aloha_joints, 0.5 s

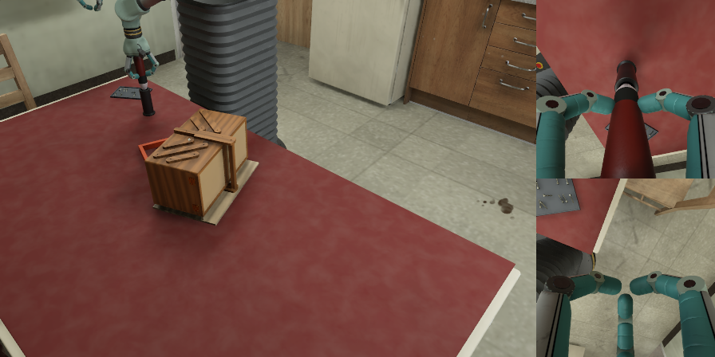R joints 106 61 -100 114 -123 110 -68, 454 -332 288, 9 -6 -99, -9 -99 5, 12, tips 0 -14 132, 12 7 132, -12 7 133. L joints 100 18 -122 84 -97 75 49, 548 99 156, -1 0 -100, 98 18 -1, 27, tips 0 23 132, 18 -11 132, -18 -10 131. Torso joints 400. Base. Camera 1345 1459 835, -58 -54 -61, -67 74 -1
[1.754, 0.309, -2.122, 1.465, -1.685, 1.305, 0.859, 0.19, 0.000, 0.023, 0.132, 0.018, -0.011, 0.132, -0.018, -0.010, 0.131, 1.858, 1.061, -1.741, 1.997, -2.141, 1.927, -1.188, 0.09, 0.000, -0.014, 0.132, 0.012, 0.007, 0.132, -0.012, 0.007, 0.133, 0.400, 0.000, 0.000, 0.000]

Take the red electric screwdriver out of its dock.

[1.918, 0.324, -2.082, 1.486, -1.607, 1.454, 0.766, 0.09, 0.000, 0.008, 0.122, -0.002, 0.002, 0.116, 0.001, 0.001, 0.117, 1.858, 1.062, -1.741, 1.997, -2.141, 1.927, -1.188, 0.08, 0.000, -0.014, 0.132, 0.012, 0.007, 0.132, -0.012, 0.008, 0.133, 0.400, 0.000, 0.000, 0.000]
